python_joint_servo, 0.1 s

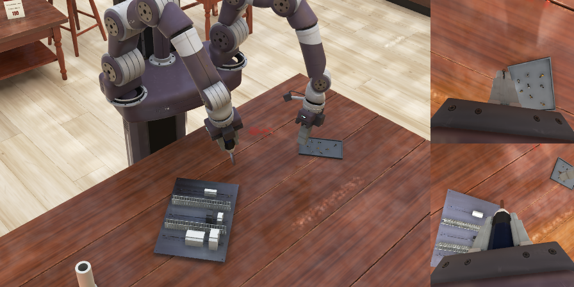R joints -17 11 34 95 28 47 7, 378 -15 203, -16 30 -94, 21 94 27, 33. L joints 26 13 60 85 23 29 -27, 362 293 68, 2 -20 -98, -35 92 -20, 2. Torso joints 693. Base. Camera 1397 -709 1218, -65 41 -64, 53 85 1
right.servo_j([-0.288, 0.200, 0.589, 1.661, 0.481, 0.826, 0.124])
right.gripper.move(0.033)
left.servo_j([0.460, 0.221, 1.053, 1.478, 0.409, 0.502, -0.473])
left.gripper.move(0.002)
torso.move(0.693)
base.move(0.000, 0.000, 0.000)

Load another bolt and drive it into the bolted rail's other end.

right.servo_j([-0.285, 0.197, 0.587, 1.662, 0.484, 0.832, 0.120])
right.gripper.move(0.000)
left.servo_j([0.458, 0.219, 1.054, 1.481, 0.412, 0.501, -0.470])
left.gripper.move(0.000)
